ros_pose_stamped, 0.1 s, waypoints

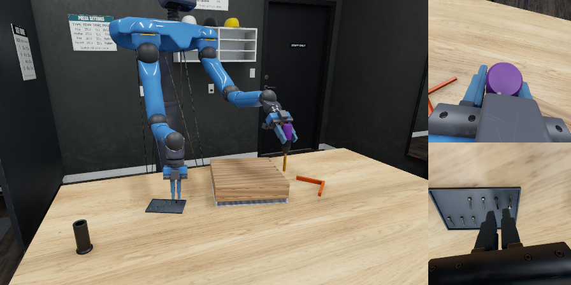R 531 -415 805, 13 -13 -98, 64 77 -2, 12. L 820 -56 1027, 70 -32 -64, -43 -90 -1, 41. Base. Camera 1286 -963 1317, -67 68 -30, 72 70 -1
right_pose: {position: {x: 0.5312, y: -0.4147, z: 0.8054}, orientation: {x: 0.340, y: 0.936, z: -0.039, w: 0.084}}
right_gripper: {position: 0.0118}
left_pose: {position: {x: 0.8202, y: -0.0563, z: 1.0268}, orientation: {x: 0.883, y: -0.200, z: 0.415, w: 0.090}}
left_gripper: {position: 0.0407}
base: {forward: 0.0000, left: 0.0000, turn_left: 0.000}

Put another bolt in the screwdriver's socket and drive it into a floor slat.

right_pose: {position: {x: 0.5287, y: -0.4170, z: 0.7898}, orientation: {x: 0.356, y: 0.931, z: -0.032, w: 0.079}}
left_pose: {position: {x: 0.8201, y: -0.0560, z: 1.0281}, orientation: {x: 0.883, y: -0.203, z: 0.414, w: 0.090}}
left_gripper: {position: 0.0309}
base: {forward: 0.0001, left: 0.0001, turn_left: 0.000}
